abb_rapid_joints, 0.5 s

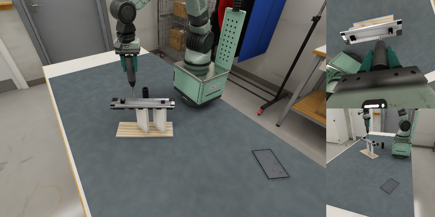R joints -16 18 -13 104 3 59 125, 437 12 1118, -1 -2 -100, 84 -54 0, 37. Camera 703 676 1482, -42 -64 -65, -84 55 0
MoveAbsJ [-16.1,17.5,-12.5,104.2,3.3,59.1,125.3], vmax, fine, tool0;
g_MoveTo 37.3;

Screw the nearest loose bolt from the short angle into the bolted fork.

MoveAbsJ [-15.4,17.5,-12.5,103.9,4.2,59.2,124.2], vmax, fine, tool0;
g_MoveTo 0.6;
